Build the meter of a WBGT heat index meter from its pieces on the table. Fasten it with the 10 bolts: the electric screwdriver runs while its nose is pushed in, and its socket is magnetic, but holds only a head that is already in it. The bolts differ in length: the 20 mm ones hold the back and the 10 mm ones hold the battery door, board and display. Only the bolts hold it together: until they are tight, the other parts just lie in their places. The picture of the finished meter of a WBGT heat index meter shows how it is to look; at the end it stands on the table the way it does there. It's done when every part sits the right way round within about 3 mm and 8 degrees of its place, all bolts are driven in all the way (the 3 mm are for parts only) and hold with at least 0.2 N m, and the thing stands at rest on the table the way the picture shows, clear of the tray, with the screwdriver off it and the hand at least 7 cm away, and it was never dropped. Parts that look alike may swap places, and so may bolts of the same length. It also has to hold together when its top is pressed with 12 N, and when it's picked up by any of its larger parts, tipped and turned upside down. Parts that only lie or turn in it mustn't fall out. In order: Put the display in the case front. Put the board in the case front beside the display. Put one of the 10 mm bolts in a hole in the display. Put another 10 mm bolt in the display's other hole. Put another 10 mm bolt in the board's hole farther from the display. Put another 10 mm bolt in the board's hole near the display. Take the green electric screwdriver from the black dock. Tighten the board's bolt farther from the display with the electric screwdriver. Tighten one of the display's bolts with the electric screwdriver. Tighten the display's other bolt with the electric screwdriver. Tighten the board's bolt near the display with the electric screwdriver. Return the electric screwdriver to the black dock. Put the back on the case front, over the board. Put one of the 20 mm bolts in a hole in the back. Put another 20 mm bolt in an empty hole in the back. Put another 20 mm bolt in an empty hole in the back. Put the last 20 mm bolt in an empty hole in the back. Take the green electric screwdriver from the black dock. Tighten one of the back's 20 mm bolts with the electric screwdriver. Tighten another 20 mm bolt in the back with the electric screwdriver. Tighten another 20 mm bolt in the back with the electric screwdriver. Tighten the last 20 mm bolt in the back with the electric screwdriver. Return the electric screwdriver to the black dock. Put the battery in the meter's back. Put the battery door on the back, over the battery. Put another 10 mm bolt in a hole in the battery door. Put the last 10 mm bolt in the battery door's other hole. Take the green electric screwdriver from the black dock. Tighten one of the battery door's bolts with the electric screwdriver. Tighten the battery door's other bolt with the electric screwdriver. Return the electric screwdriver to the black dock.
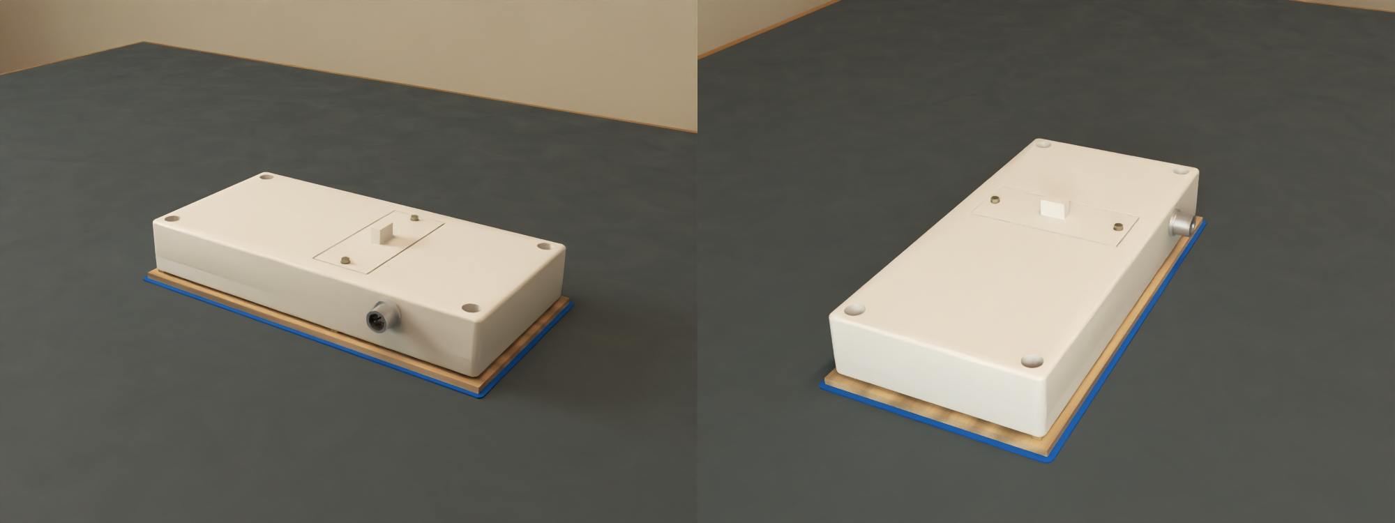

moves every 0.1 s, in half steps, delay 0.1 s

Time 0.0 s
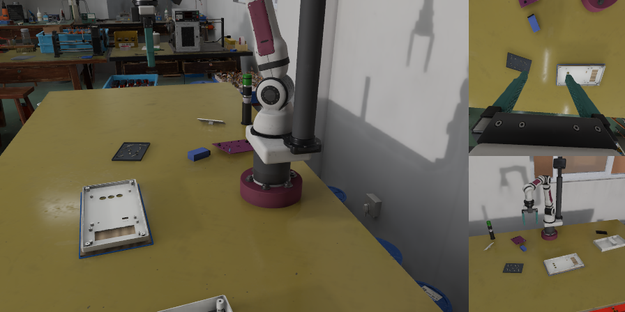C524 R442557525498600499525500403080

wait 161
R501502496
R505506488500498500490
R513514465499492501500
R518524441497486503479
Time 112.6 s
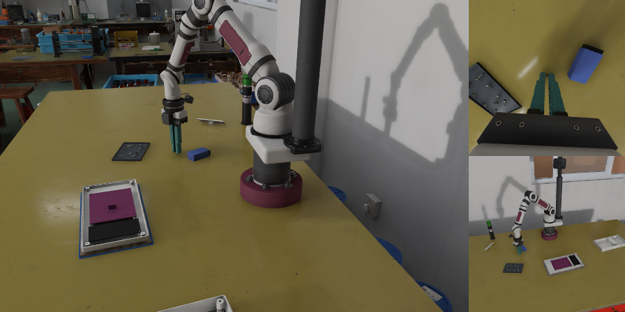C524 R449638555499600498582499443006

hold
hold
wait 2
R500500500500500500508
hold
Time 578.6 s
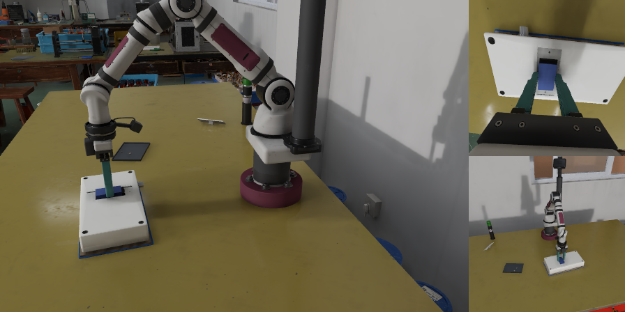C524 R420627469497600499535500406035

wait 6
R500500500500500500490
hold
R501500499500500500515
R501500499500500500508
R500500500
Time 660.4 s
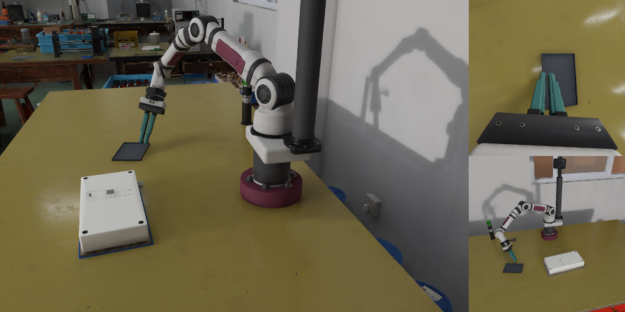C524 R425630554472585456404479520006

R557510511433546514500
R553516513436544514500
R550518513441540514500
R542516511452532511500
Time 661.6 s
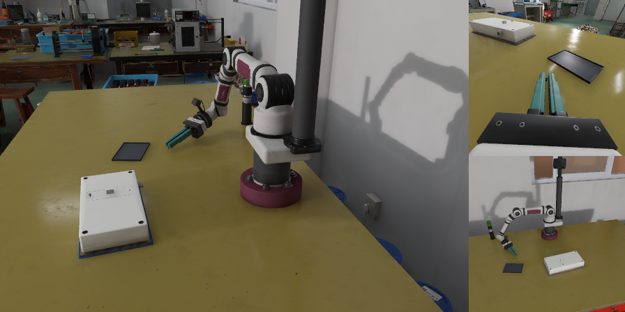C524 R442632557432534435431501572006

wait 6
R500502500
R500506500
R499510499
R499514499
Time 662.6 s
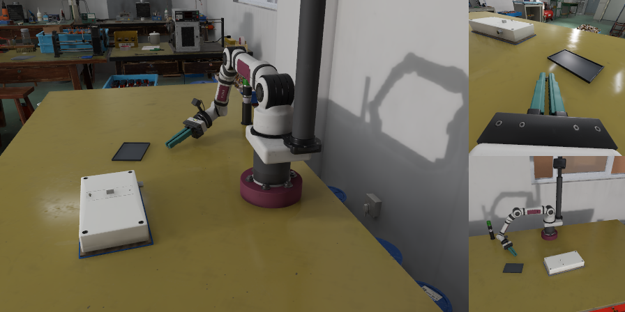C524 R442633557432534435431501572006

R497512500
hold
R500502500
R500502500
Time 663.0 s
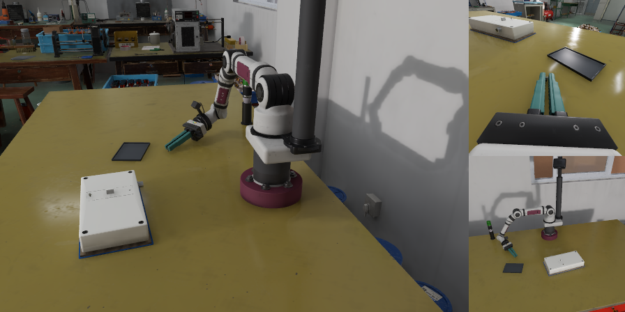C524 R441635557432534435431501572006

hold
hold
hold
R500502500501500499516
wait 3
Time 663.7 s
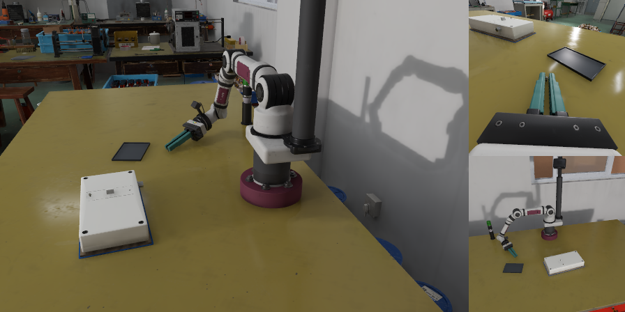C524 R441635557433534435431501572014

hold
R500500500503500497500
R501500501505500494500
R501500501516500485500
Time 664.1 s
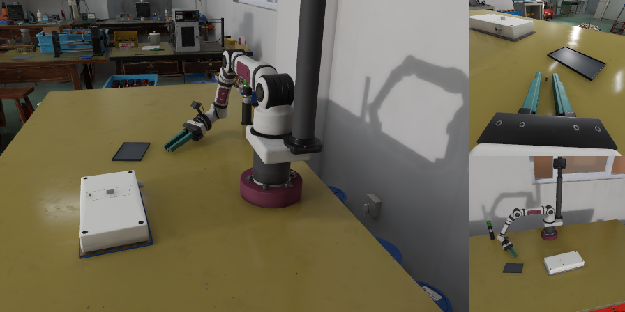C524 R441635557433535435431501572022

R503498503527500473500
R503498503535498464500
R504498504539498460500
R503498503541498458500
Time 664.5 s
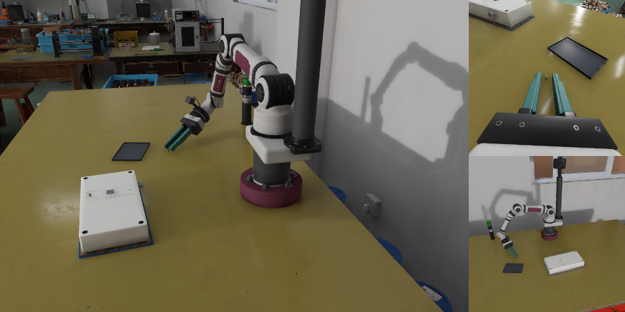C524 R442636557440556443431500572022

R501496501541498458500
R500498500541498458500
R500500497540498456500
R500502497540498456500
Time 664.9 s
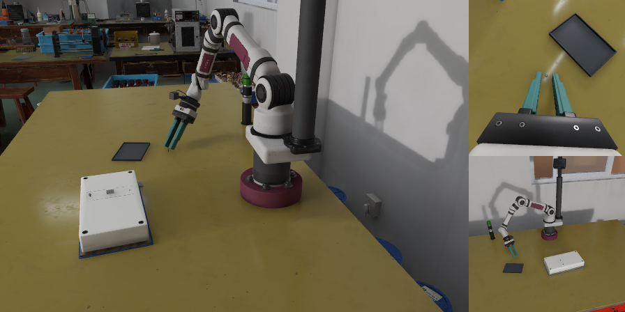C524 R443636558462585464430499572022

R500502497541498458497
R500504500538498461496
R500504500534498466508
R499502501524500476497
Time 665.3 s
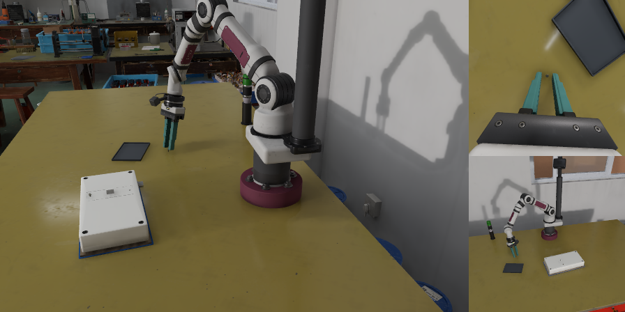C524 R444637558489599490429500570018

R497502500515502487500
hold
R500500500501500499500
hold
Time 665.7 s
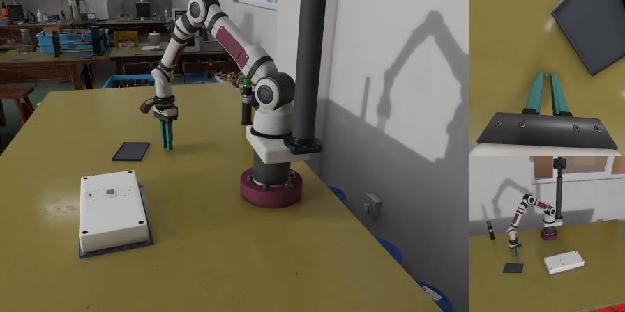C524 R443638559501600503429499570015

hold
hold
R500500500500500500503
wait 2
R500500500500500500497
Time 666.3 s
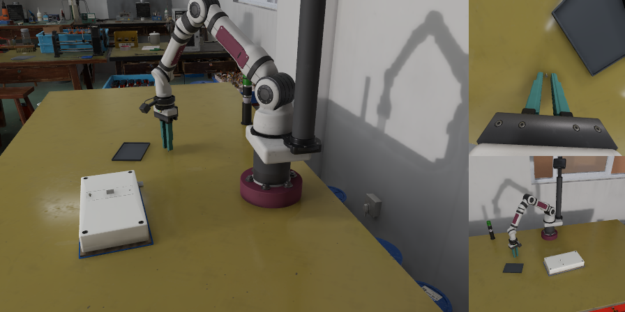C524 R443638559501600502429499570018

hold
hold
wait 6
R500500500500500500497
R500500500500500500508
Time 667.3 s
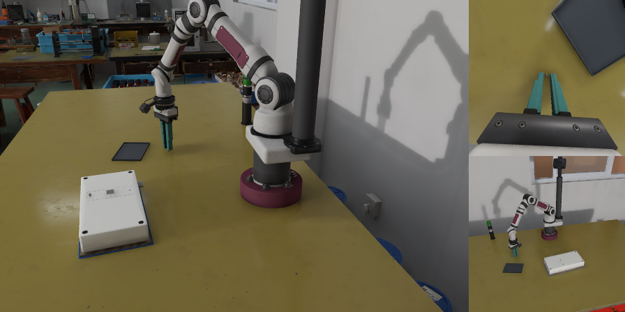C524 R443638559501600502429499570013

hold
R500500500500500500497
R500500500500500500497
hold
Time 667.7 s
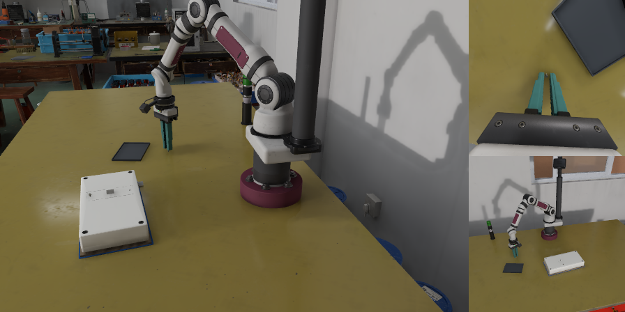C524 R443638559501600502429499570011

R500500500500500500497
hold
hold
hold
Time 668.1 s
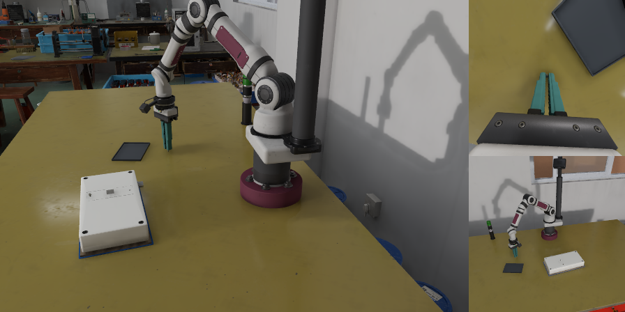C524 R444638559501600502429499570005

hold
hold
R500500500500500500508
hold
hold
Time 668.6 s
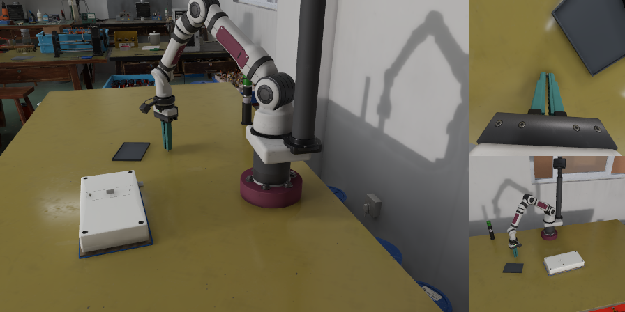C524 R443638559501600502429499570005

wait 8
R500498500500500500490
R500494500
R500486500500498500500
R498480496500494500500
R497474486500484500500
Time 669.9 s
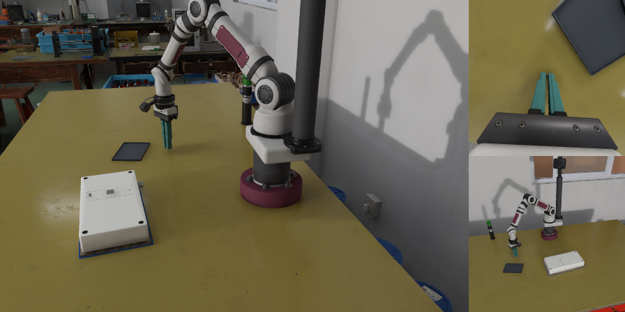C524 R444636559501600503429499570005

R496470466500462500500
R493464448500440500500
R494460432499420499500
R495458422499408499500
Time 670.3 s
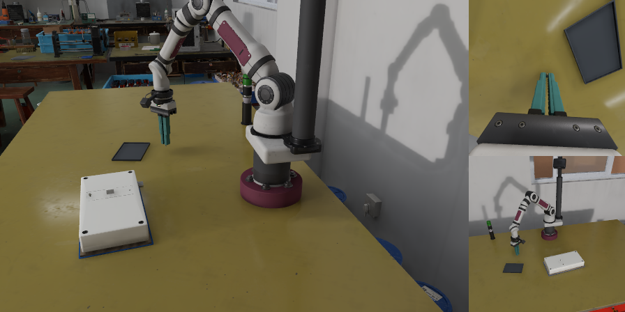C524 R443630553500600504413498550004

R495460417499404499500
R490462416499404499500
R490466416497404497500
R490468416496404499500
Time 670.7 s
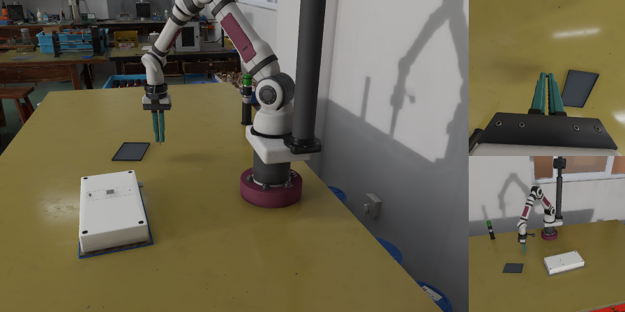C524 R442622538498600504401499486004

R489472417497402500500
R489478417499402499500
R488486416499404499500
R488492416497404500500
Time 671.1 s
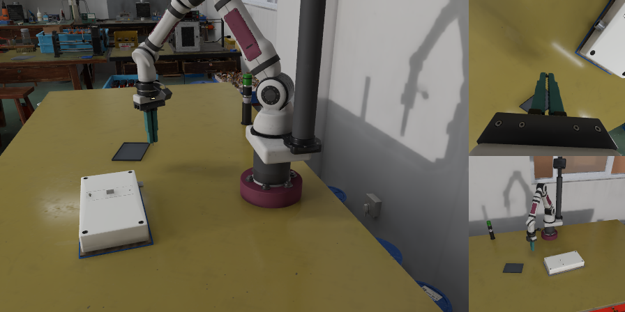C524 R439616523497600502433500426004

R489496417497402500500
R489498417497402500500
R492504417499404499500
R492510417499404499500
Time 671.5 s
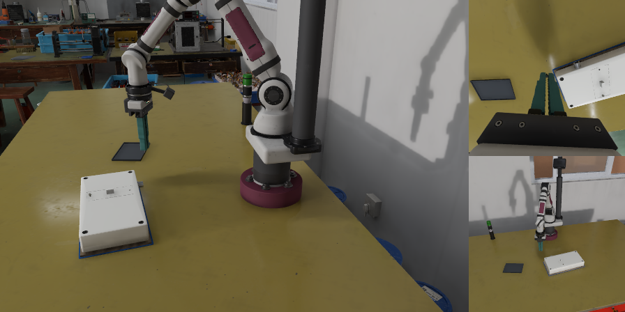C524 R436615506497600500496500400004

R493516415497402500500
R492518414497402500500
R490522416497404500500
R491524418497408500500
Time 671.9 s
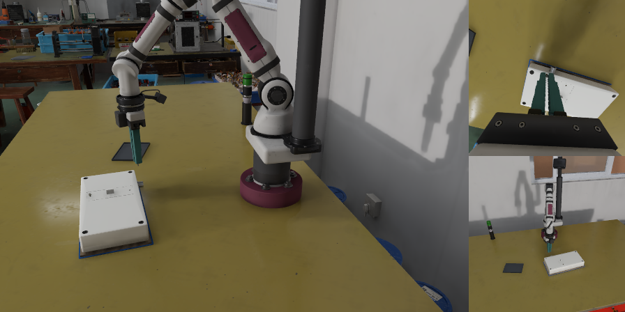C524 R433617489499600499561500420004

R492524428497416500500
R493520442497432500500
R495514463497458500500
R498506482499478501500
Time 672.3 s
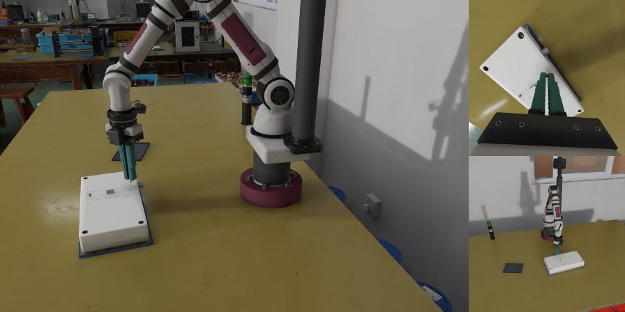C524 R431622473500600498595499467004

hold
R499500499
hold
hold
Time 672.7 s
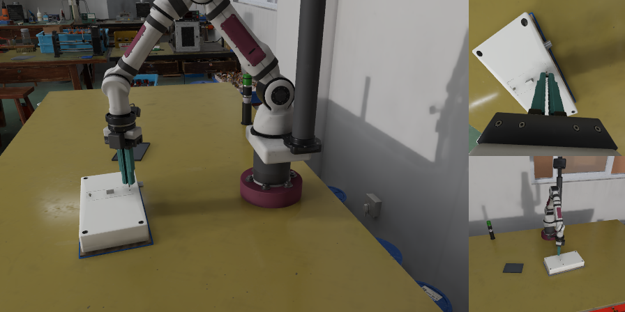C524 R430623471500600498597499477004

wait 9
R500502500
R500504500
R500508500
R500510503
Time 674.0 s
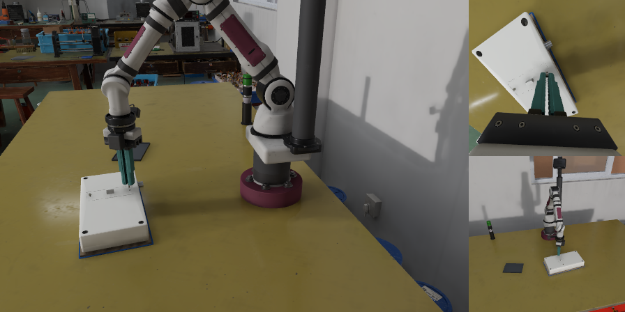C524 R430623471500600498597499477004

R500512503
R501510501
R501510501
R501510501
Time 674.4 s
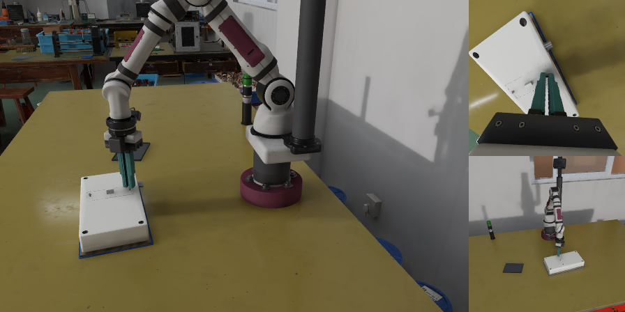C524 R430626471500600498597499477004

hold
R500504500
R500500500
hold
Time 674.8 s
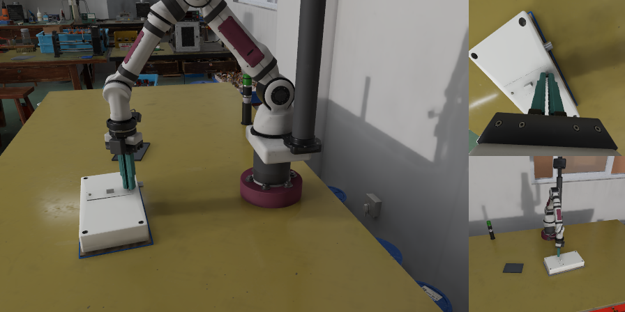C524 R430626471500600498597499477004

hold
hold
hold
hold
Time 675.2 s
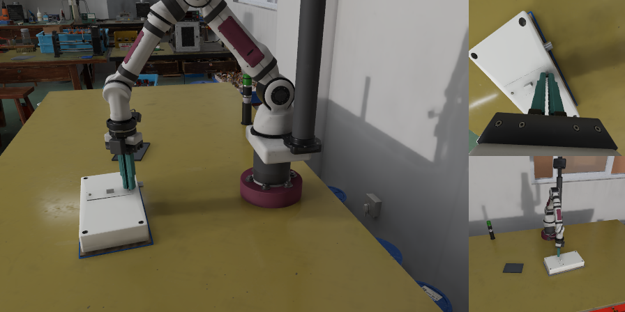C524 R430626471500600498597499477004

hold
R500502500500486500500
R499504499500466500500
R499504499500444500500
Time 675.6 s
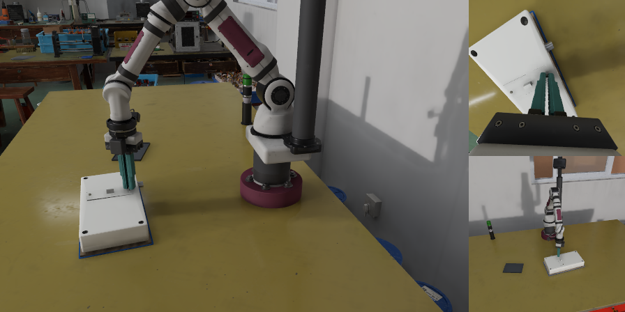C524 R430626471500600498599499483004

R500506497500428500500
R501506499500416500500
R503508500500408500500
R501506501500402500500
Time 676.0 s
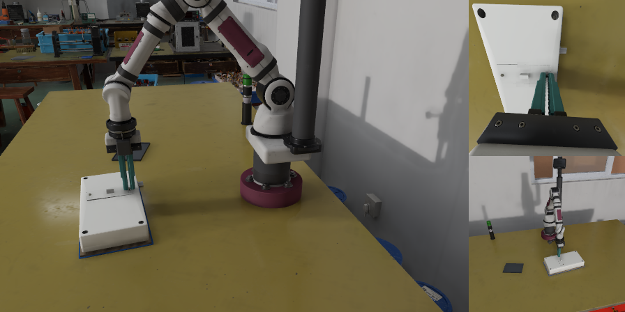C524 R430627470501600498594499535004

R500506503500398500500
R499506501500404500500
R496506502500412500500
R497506500500426500500
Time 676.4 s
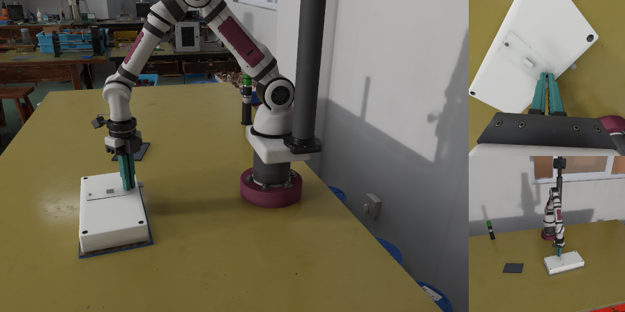C524 R431627468502600500550499587004

R497506497500446500500
R500506497501478501500
R501506499500514503500
R503506500499546501500
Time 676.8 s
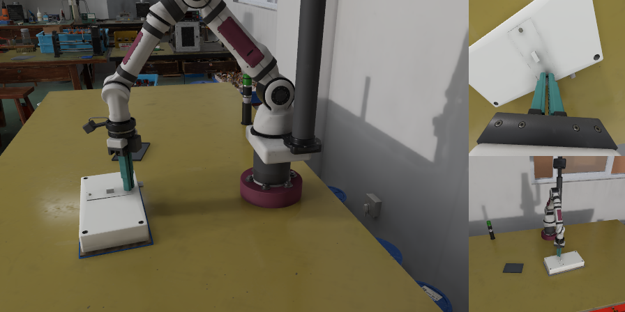C524 R431627468503600501523498597004

R501504501499570499500
R500504503499588499500
R500504503500598500500
R499504501503602500500
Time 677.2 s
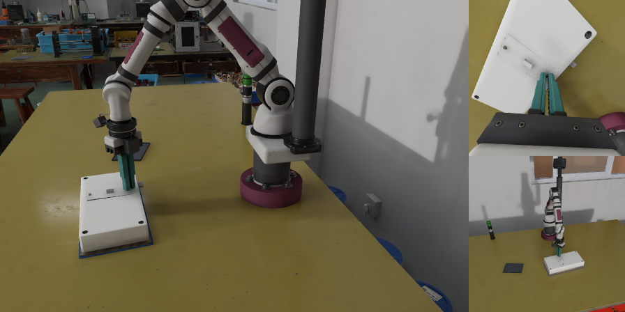C524 R430627469502600498569500573004

R499504501503602500500
R499504501500604500500
R499506501500604500500
R500506500500604500500
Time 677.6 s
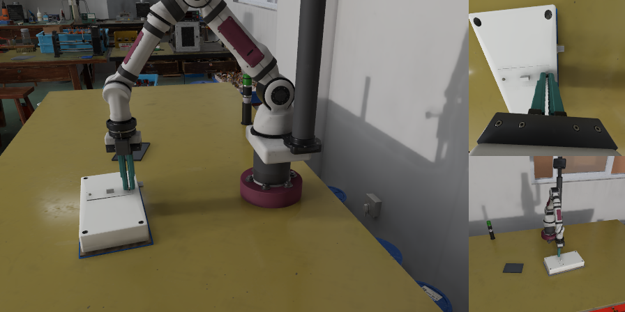C524 R430627470501600497600499508004

R500506500501604501500
R500506500501604501500
R500506500500602500500
R500506500499604499500
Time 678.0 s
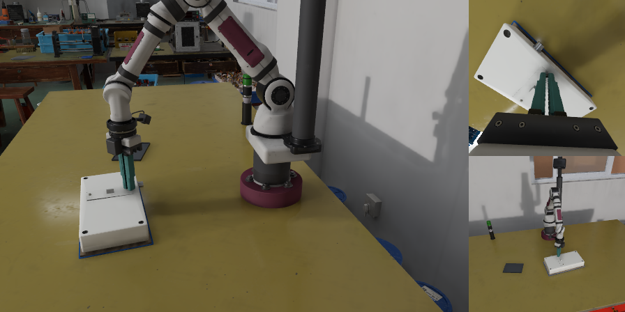C524 R431627472498600498580500439004

R500506500500604500500
R500506500500604500500
R500506500500604500500
R500504500500604500500
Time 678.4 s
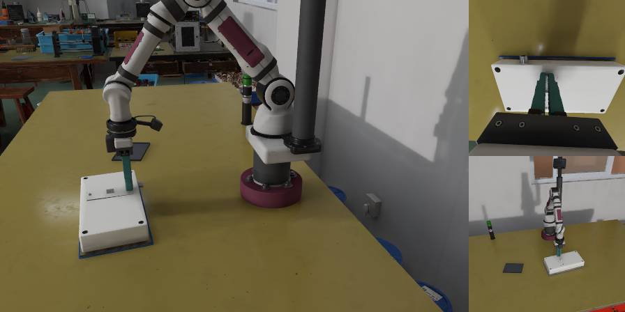C524 R432627472497600499518500402004

R499504499500604500500
R499504499500604500500
R499504499499604501500
R499504499500604503500
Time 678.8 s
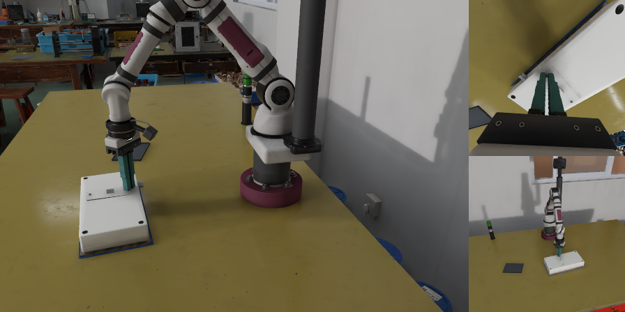C524 R434627472498600502448500415004

R499504499499604501500
R499504499500604500500
R499504499499604501500
R499504499500604503500
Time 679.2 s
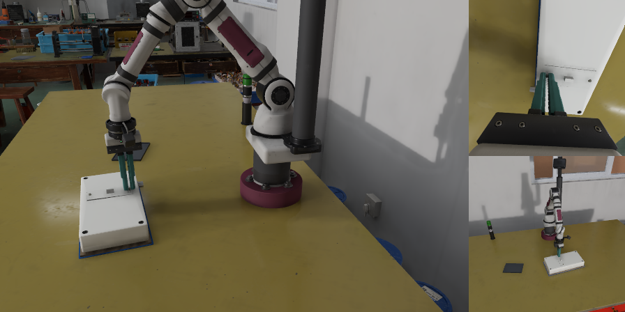C524 R434627470499600503404500473004

R499504499499602501500
R499504499500602500500
R499504499500604500500
R499504499500604503500
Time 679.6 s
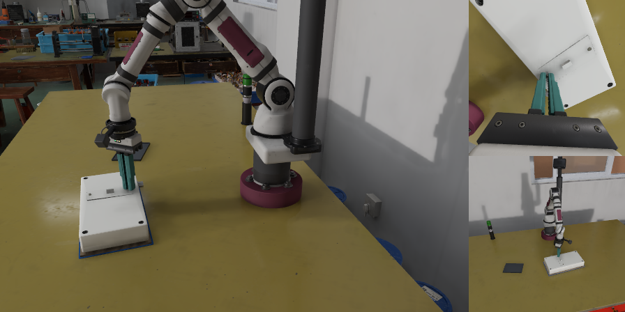C524 R434627469501600503410499544004

R499504499500604503500
R500504500499590501500
R500504500500570500500
R500504500500544500500
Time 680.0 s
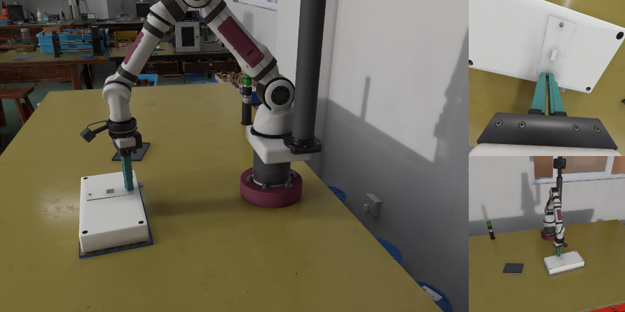C524 R433627468502600502457499590004

hold
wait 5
R500502500
R499502499500502500514
R499502499500502500507
